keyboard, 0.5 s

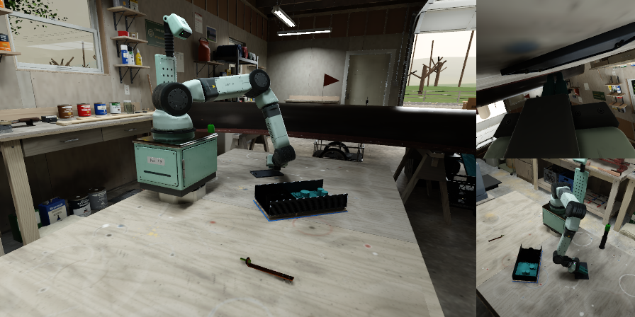R 177 383 1286, -13 48 87, -99 -9 -10, 6. Camera 418, 0 26 97, 100 -1 0

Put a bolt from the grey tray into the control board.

> a3 r25 w2 k3 e11 j24 x6
